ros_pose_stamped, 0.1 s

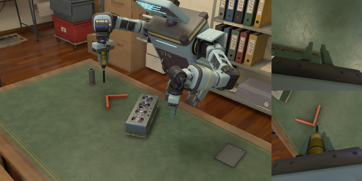R 608 -84 254, 1 2 -100, 100 -9 1, 32. L 577 407 133, 0 0 -100, 86 51 0, 23. Base. Camera 1549 1133 918, -61 -63 -48, -72 69 2
right_pose: {position: {x: 0.6081, y: -0.0843, z: 0.2539}, orientation: {x: -0.738, y: -0.674, z: -0.011, w: 0.006}}
right_gripper: {position: 0.0324}
left_pose: {position: {x: 0.5775, y: 0.4069, z: 0.1335}, orientation: {x: 0.494, y: 0.869, z: 0.001, w: 0.002}}
left_gripper: {position: 0.0235}
base: {forward: 0.0000, left: 0.0000, turn_left: 0.000}

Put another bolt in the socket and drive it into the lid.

right_pose: {position: {x: 0.6085, y: -0.0845, z: 0.2545}, orientation: {x: -0.738, y: -0.674, z: -0.011, w: 0.006}}
right_gripper: {position: 0.0004}
left_pose: {position: {x: 0.5779, y: 0.4068, z: 0.1332}, orientation: {x: 0.494, y: 0.869, z: 0.001, w: 0.002}}
base: {forward: 0.0001, left: 0.0350, turn_left: 0.000}
